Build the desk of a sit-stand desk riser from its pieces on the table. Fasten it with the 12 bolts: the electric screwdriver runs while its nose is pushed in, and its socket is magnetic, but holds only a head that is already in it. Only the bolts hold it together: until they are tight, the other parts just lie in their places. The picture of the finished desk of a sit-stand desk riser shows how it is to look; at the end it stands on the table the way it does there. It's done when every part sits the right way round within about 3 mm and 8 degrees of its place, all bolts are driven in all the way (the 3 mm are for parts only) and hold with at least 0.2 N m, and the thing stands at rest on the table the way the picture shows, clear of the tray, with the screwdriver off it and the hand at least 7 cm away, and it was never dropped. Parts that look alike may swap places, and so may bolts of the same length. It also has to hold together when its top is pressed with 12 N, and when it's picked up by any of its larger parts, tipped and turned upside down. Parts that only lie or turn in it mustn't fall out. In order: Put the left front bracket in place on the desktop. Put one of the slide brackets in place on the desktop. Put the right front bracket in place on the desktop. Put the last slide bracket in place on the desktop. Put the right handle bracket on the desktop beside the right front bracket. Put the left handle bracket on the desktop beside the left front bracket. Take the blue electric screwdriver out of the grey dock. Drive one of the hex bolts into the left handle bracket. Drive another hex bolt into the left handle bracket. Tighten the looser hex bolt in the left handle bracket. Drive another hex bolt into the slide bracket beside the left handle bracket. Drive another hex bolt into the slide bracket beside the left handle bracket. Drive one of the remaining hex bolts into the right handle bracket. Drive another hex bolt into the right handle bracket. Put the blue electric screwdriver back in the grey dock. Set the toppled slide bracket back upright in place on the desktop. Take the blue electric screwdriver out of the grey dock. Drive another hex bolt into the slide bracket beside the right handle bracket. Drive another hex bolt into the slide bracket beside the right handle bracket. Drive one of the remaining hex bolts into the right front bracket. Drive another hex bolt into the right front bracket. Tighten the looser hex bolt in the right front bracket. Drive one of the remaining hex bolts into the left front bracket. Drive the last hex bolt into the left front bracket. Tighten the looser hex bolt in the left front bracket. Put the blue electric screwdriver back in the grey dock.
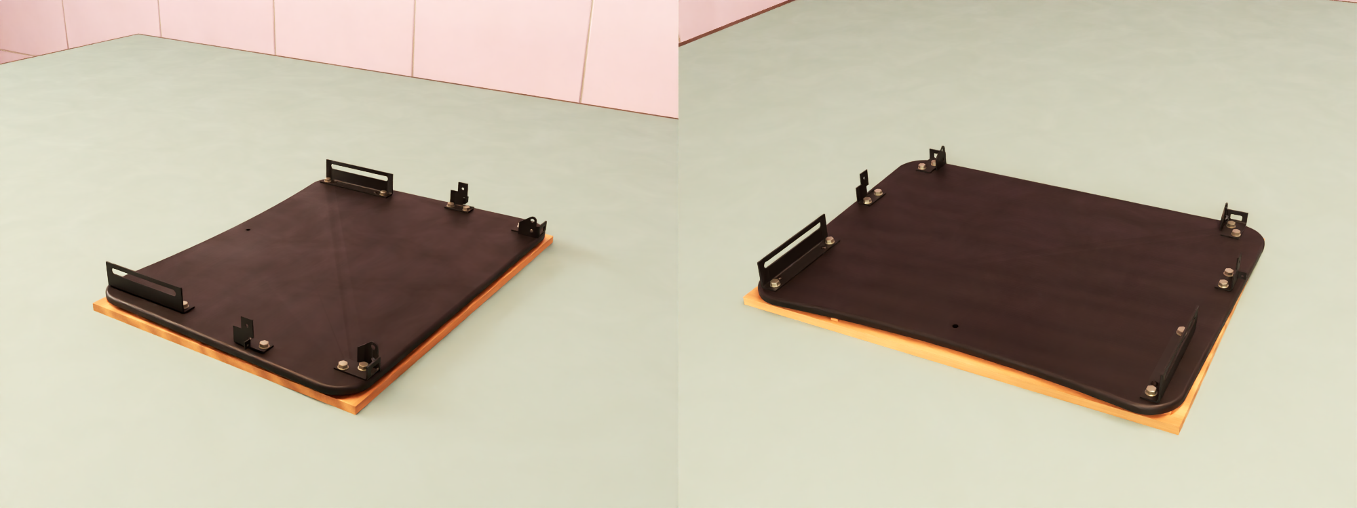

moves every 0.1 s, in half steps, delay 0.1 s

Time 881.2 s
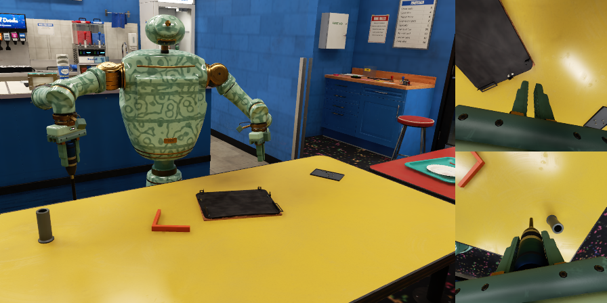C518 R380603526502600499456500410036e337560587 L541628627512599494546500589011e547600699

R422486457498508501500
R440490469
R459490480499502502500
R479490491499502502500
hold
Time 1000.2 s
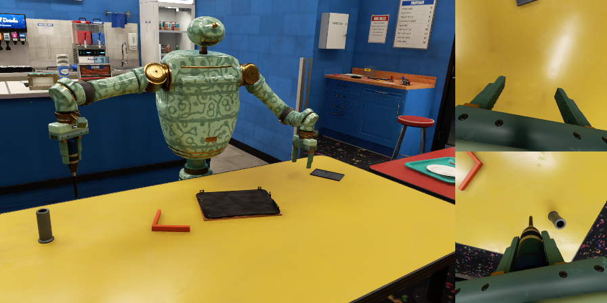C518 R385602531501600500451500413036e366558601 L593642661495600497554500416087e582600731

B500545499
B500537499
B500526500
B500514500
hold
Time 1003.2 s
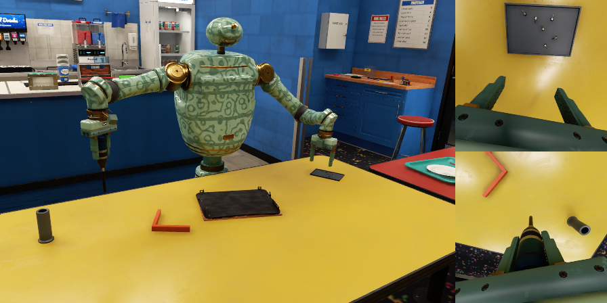C518 R402602542500600499450500413036e386558614 L617644671498600500580502440087e603599741

L546512502506430490460
L543512505505432488460e500504485
L538512509503432489460
L534510512503430489460
L535510513503430487462
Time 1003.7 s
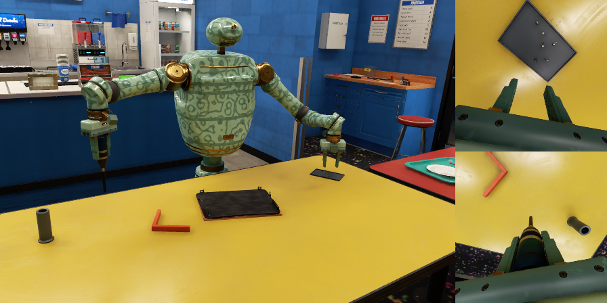C518 R402602542500600500450500413036e386558614 L629648671504600506600496502047e604599737

L535510513500432485500e497504495
L531510516498432486500
L526508520498430486500
L523506523498430484500
L519504526498432484500
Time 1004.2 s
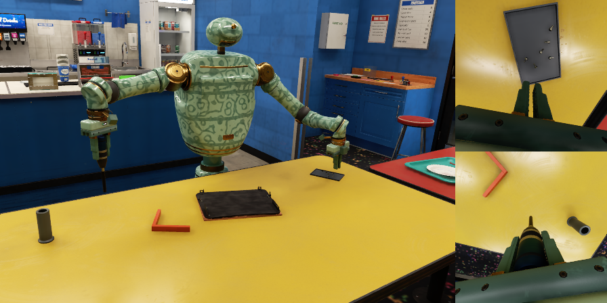C518 R402602542500600500450500413036e386558614 L638651674510599512576484563008e604600735

L514502527495432483500e492508508
L511502526495432481500
L509506527495432481500
L507508527493432481500
L503512528493432481500
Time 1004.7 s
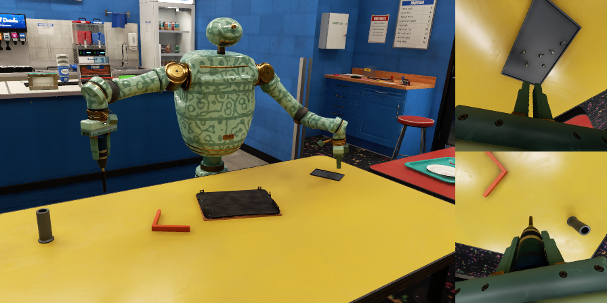C518 R402602542500600500450500413036e386558614 L643652681517597517518480596008e602601738

L500514529492434479500
L496518530490434478500
L496520530490436478500
L495520528490440478500
L496516522491452482500
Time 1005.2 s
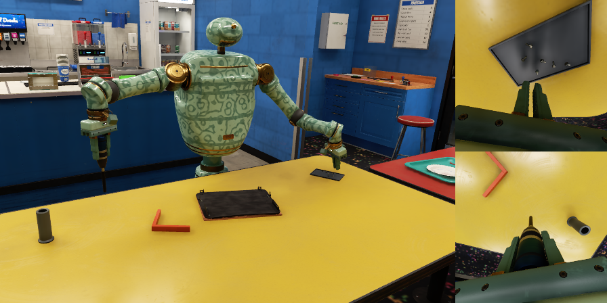C518 R402602542500600500450500413036e386558614 L643657689523595522454491588008e597605742

L495510514494468487500
L498504507498482494500
L501500504499494498500
L501500502
hold
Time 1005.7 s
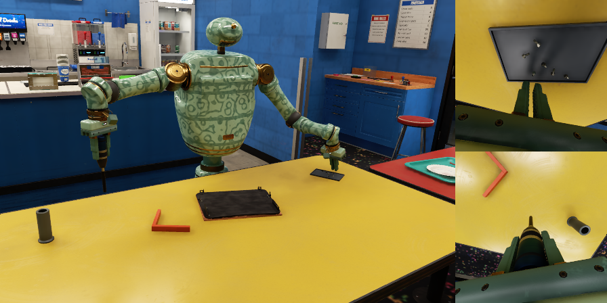C518 R402602542500600500450500413036e386558614 L643659692526593525431500572008e594608743

hold
hold
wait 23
L500504500
L497514497
L497520497
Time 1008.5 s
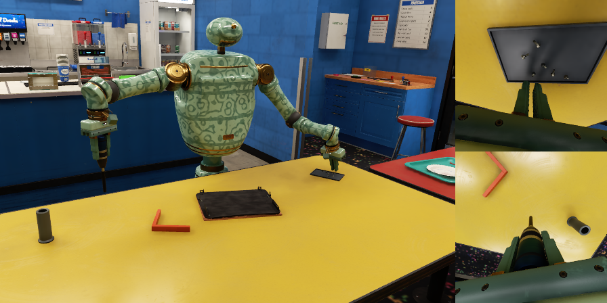C518 R402602542500600500450500413036e386558614 L643660692527593525431500573008e593608744

L498518499
L500512500
hold
hold
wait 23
L500500500500500500492
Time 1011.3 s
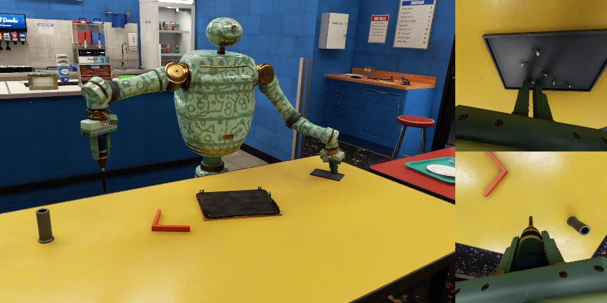C518 R402602542500600500450500413036e386558614 L642663692527593525431500573008e593608743

hold
hold
hold
hold
hold
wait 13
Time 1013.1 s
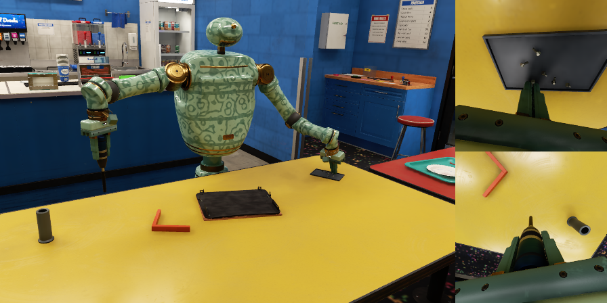C518 R402602542500600500450500413036e386558614 L642663691527593525431500573001e593609743

hold
hold
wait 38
L499496502
L499490502
L499478498
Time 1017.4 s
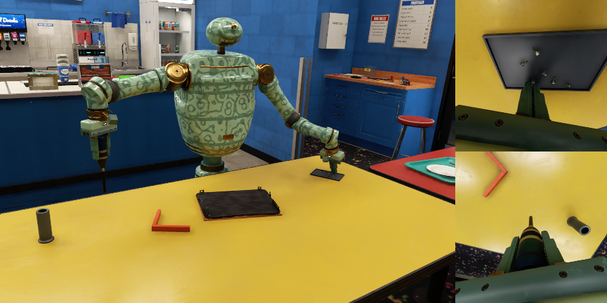C518 R402602542500600500450500413036e386558614 L642663692527593525431500573001e593609743

L496462493499502502500
L487456475500504506500
L477462452499506511500
L467474432498508515500
L459488418497512519500
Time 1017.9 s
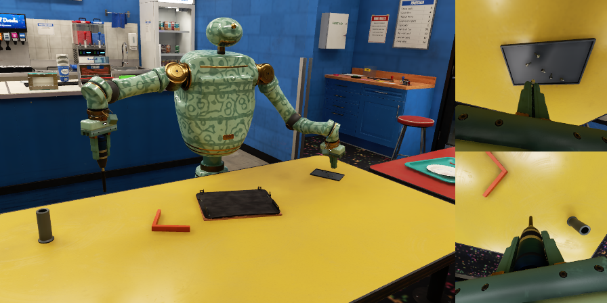C518 R402602542500600499450500413036e386558614 L638653684522595522434497575001e593609738

R509498502 L453494409497514519500
R519498503501502498500 L448496408495512520500
R541498508500506494500 L443498412494512518500
R565498510502508491500 L438498417494512518500
R578500514501508489500 L435498418492512517500
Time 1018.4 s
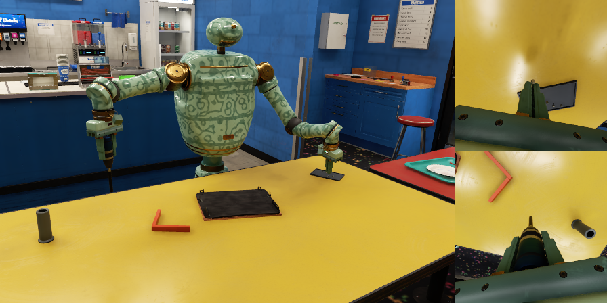C518 R408603543503600500448502415036e386559613 L624652659507598518445489583001e590611717

R587498516503510487500 L434498416492512517500
R589498515503510487500 L435498418494512516500
R589498515503510489500 L433496421492512517500
R592500519503510489500 L428496426490512517500
R594502525503510489500 L421494436490512517500
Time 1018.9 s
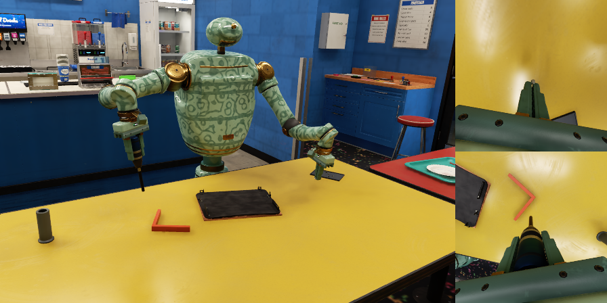C518 R432603547513599502441509420036e390562610 L606652636493599512457486589001e584609699

R595502528503510489500 L416494440490512517500
R591504531503508489500 L416494440490512517500
R591502531503508489500 L415494444490514517500
R593502531503508489500e533530485 L412490449490514517500
R591502531503508489500 L410490452488512518500
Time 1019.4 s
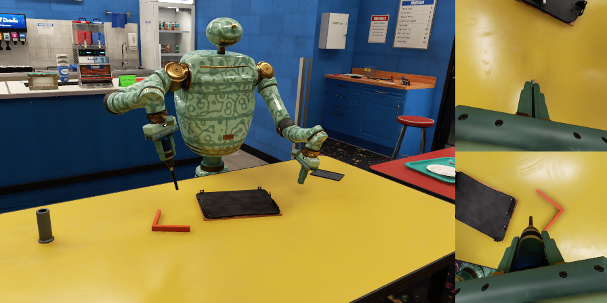C518 R458604555523597503435518426036e396567607 L582650620478597505471488595001e575607688

R588504536504508491500 L409488454487514520500
R586504543506508490500 L410488458486514518500
R586502549505508488500 L412488459486512518500
R584500552503508489500 L432492469489510513500
R582502552504508491500 L453494479492508508500
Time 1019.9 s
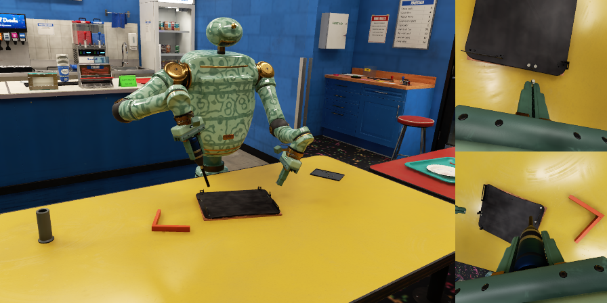C518 R482606566532595505431527432036e405574603 L558647607462592498484496599001e566605681

R582504552506508490500e540530493 L475496490495504505500
R582504552506508490500
R579502555506508490500
R578502558505508488500
R577502562505508488500e544532501
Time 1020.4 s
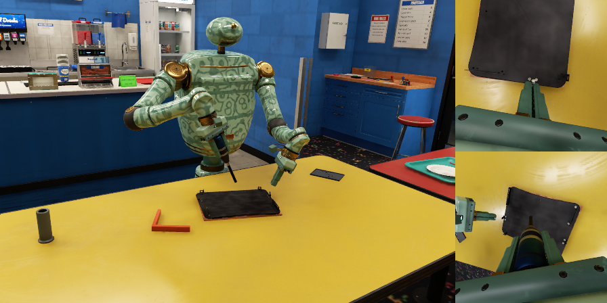C518 R505608580541591506429536439036e416581601 L553647605459591497487498599001e563605680

R573504563505508488500
R571506564505508488500
R567506565507508488500
R560508561508508490500e544534511
R552514548504506493500
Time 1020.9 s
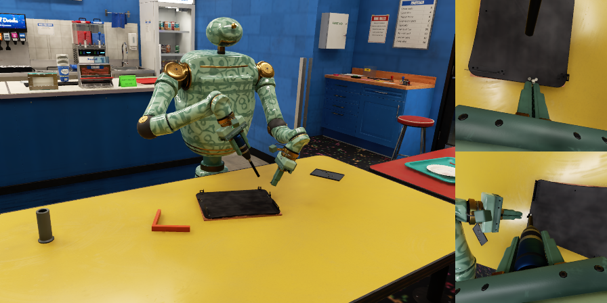C518 R524610598550586507429546448036e428589602 L553647605459591497487498599001e563605680

R537514531503504495500
R519510516
R505504505
hold
hold
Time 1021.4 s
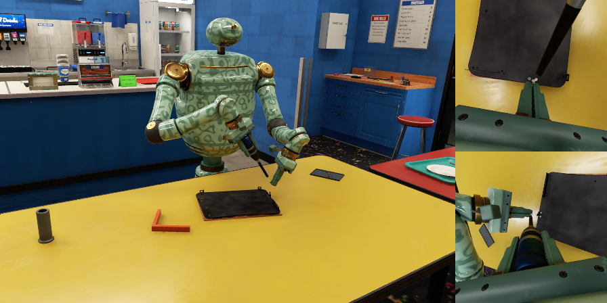C518 R531613603553585508428549450036e435595604 L553647605459591497487498599001e563605680

hold
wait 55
R500500500
R502508499
R506516498501500498500
R508518498
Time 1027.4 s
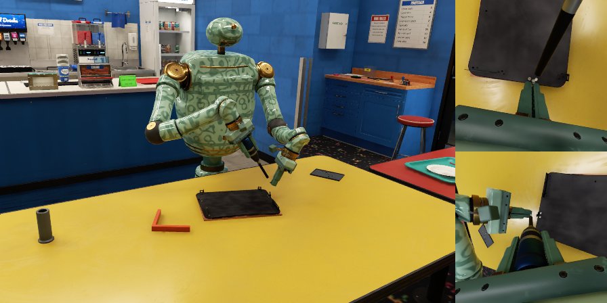C518 R532614603553584508429549450036e435595605 L553647605459591497487498599001e563605680

R506518498499500498500
R504510501
hold
L500496500
hold
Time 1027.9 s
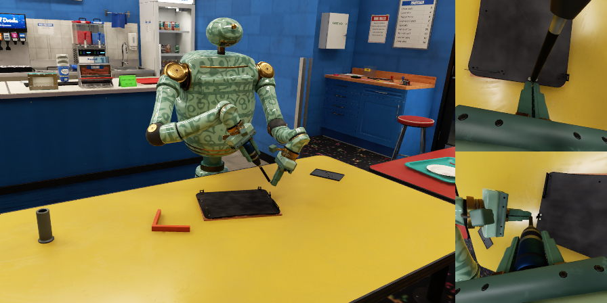C518 R533618603554584508429550450036e435598607 L553647605459591497487498599001e563605680

hold
L499500502
hold
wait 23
R502500501
R504502501
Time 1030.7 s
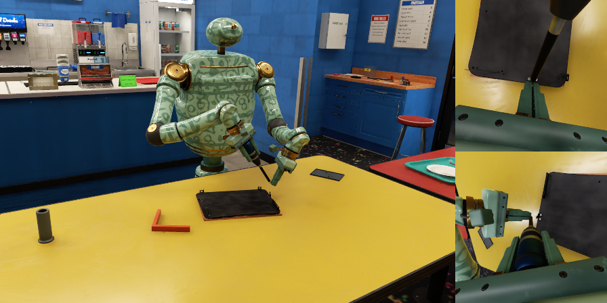C518 R533618603554584508429550450036e435598607 L553647605459591497487498599001e563605680

R504502501498496499500
R503504503493490498500
R501502504487478497500
R501502502476464496500
R501502502470454496500e503504505
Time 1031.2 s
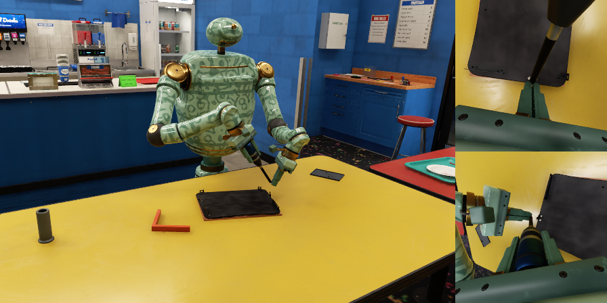C518 R534619603554584508435548442036e436598607 L554647606460591497487498599001e563605680

R501502502465448495500
R501500502464446495500
R500500500462446496500
R500500500464448495500
R500502500466450497500
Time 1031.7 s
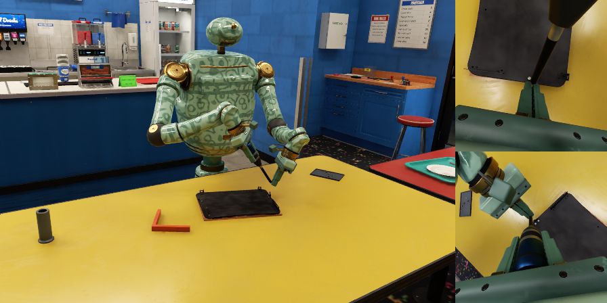C518 R535619604554584508474525407036e436598607 L554647606460591497487498599001e563605680

R501500502472460497500
R501500502483474498500e503504503
hold
R498498501502502499500
R498498501506510500500
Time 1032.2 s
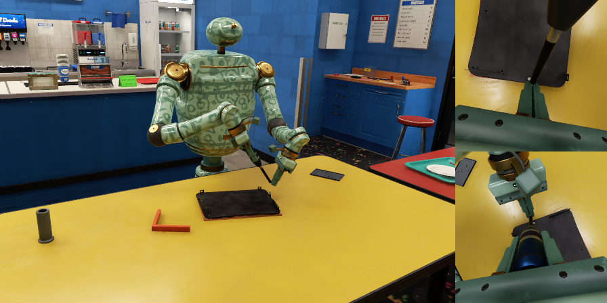C518 R535619604554584507505505400036e437598607 L553647605459591497487498599001e563605680

R498496501509512502500
R501498502504504501500
R501500502494492500500
R501500502485478498500
R500500500479468497500
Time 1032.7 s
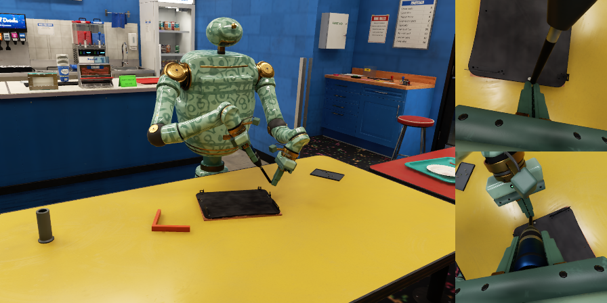C518 R535619604554584507501507400036e436598607 L553647605459591497487498599001e563605680

R500498500481470497500
R502498499487480499500
R502498501492490500500
R501498502496496499500
hold
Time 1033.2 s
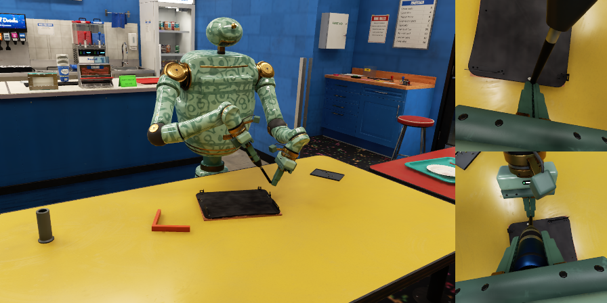C518 R535619604553584507523493403036e437598607 L554647605459591497487498599001e563605680

hold
hold
hold
hold
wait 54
L498500501501500502514
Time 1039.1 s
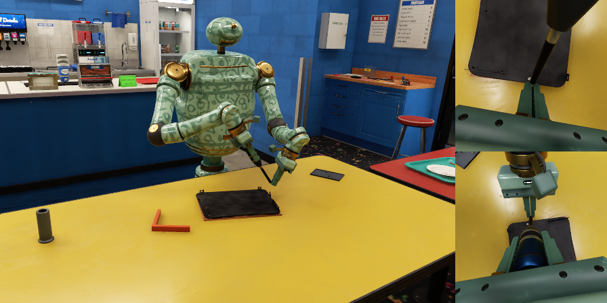C518 R535619604554584506523492403036e437598607 L553647605459591497487498599001e563605680

L498500501501500502510
L500498500500500500500
R498496501
hold
hold
R498494501
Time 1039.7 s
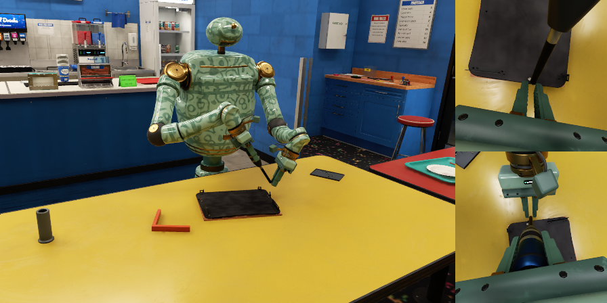C518 R535619604554584506523492403036e436598607 L553647605459591497487498599011e563605679

R494490502
R490480501
R485464500
R483450498502500501500 L501496502
R482438496503504503500e499464473 L503490503
